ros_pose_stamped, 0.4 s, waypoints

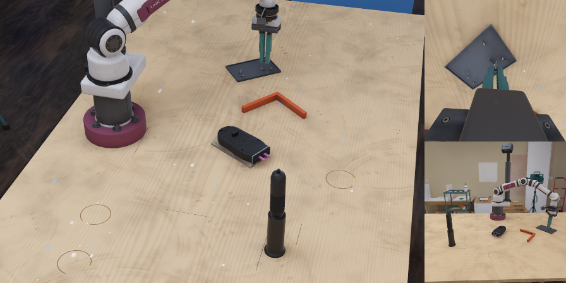R 336 404 46, 1 -8 -100, 100 -10 2, 6. Camera 686 -1460 1160, -21 77 -60, 96 26 -1
pose: {position: {x: 0.3360, y: 0.4042, z: 0.0460}, orientation: {x: 0.740, y: 0.672, z: -0.023, w: 0.032}}
gripper: {position: 0.0061}

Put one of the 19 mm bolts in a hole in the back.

pose: {position: {x: 0.3607, y: 0.2548, z: 0.0831}, orientation: {x: 0.684, y: 0.671, z: -0.185, w: 0.218}}
gripper: {position: 0.0004}
